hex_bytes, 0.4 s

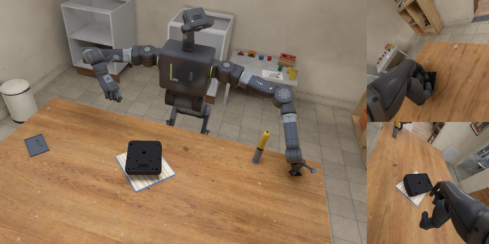R -289 831 1127, 0 100 0, 69 0 -72, 31, tips 16 16 107, 16 78 108, 6 44 74, -10 40 66, -22 39 60. L 679 1125 955, 1 100 0, -74 1 -67, 0, tips 17 -36 106, 19 -55 108, 7 -44 68, -10 -40 61, -21 -39 55. Base. Camera 1126, 5 65 76, 100 -7 0

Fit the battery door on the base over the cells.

800800800800800800AE58008008008008008008008008008008008008008008008077FC6E0800800800FFF8008008008008008008017FF7CF8017FB7EC7FA7EE7E2800800800
